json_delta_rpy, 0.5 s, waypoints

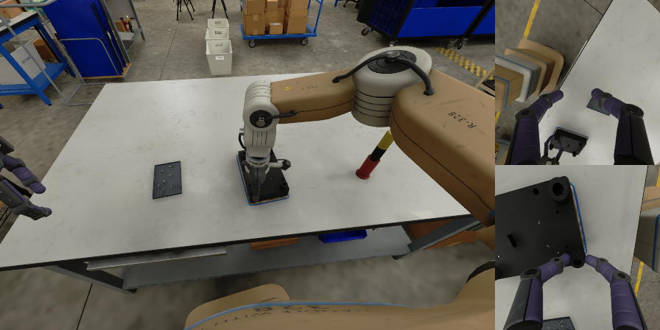R 418 -131 61, 1 1 -100, -96 29 -1, 21, tips 0 -19 146, 0 19 147. L 370 291 277, 0 1 -100, 90 43 0, 44, tips 0 30 146, 0 -30 146. Base. Head -15 50. Camera 97 -19 591, 62 -17 -77, -26 -97 0

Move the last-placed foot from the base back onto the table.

{"right": {"position": {"x": 0.4, "y": 0.4, "z": 13.9}, "grip": 0.04, "thumb": {"thumb_x": 0.0, "thumb_y": 9.2, "thumb_z": -3.1}, "index": {"index_x": 0.0, "index_y": -11.6, "index_z": -4.6}}, "left": {"position": {"x": 0.0, "y": 0.1, "z": 0.0}, "thumb": {"thumb_x": 0.0, "thumb_y": 0.8, "thumb_z": -0.1}, "index": {"index_x": 0.0, "index_y": 0.0, "index_z": -0.2}}, "head": {"pan": 0.1, "tilt": 0.0}}
